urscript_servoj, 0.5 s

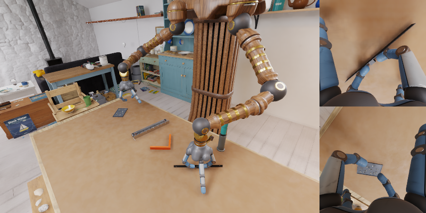R joints 85 64 -107 114 60 -86 29, 520 -436 140, 0 0 -100, 100 8 0, 48, tips 0 -34 163, 144 0 159, 0 34 163, -140 0 163. L joints 64 51 -100 87 50 -81 -18, 635 353 8, 0 0 -100, -67 74 0, 35, tips 0 27 163, 146 0 157, 0 -27 163, -146 0 158. Torso joints 457. Base. Camera 1161 658 737, -59 -65 -49, -71 70 -7
servoj([1.4816, 1.1219, -1.8612, 1.9866, 1.0424, -1.5083, 0.5055]) # right
rq_move(192) # right
set_thumb([0.000, -0.034, 0.163]) # right
set_index([0.144, 0.000, 0.159]) # right
set_middle([0.000, 0.034, 0.163]) # right
set_ring([-0.140, 0.000, 0.163]) # right
servoj([1.1167, 0.8818, -1.7418, 1.5223, 0.8774, -1.4060, -0.3057]) # left
rq_move(209) # left
set_thumb([0.000, 0.027, 0.163]) # left
set_index([0.146, 0.000, 0.157]) # left
set_middle([0.000, -0.027, 0.163]) # left
set_ring([-0.146, 0.000, 0.158]) # left
set_torso([0.457])
set_base([0.000, 0.000, 0.0000])

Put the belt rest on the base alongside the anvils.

set_index([0.147, 0.000, 0.157]) # right
set_ring([-0.146, 0.000, 0.157]) # right
servoj([1.1370, 0.8834, -1.7485, 1.5766, 0.8730, -1.4356, -0.2801]) # left
set_thumb([0.000, 0.028, 0.163]) # left
set_middle([0.000, -0.028, 0.163]) # left
set_base([0.000, 0.000, 0.0001])
